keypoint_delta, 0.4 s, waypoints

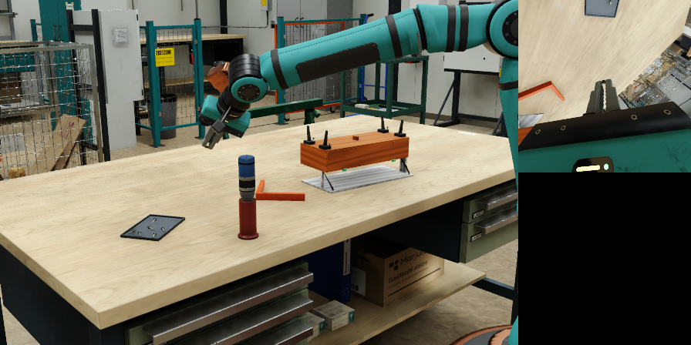R -127 318 1446, -45 74 50, -89 -44 -15, 6. Camera 505, 0 26 96, 100 2 0

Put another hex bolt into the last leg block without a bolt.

R622450595483506474499503493
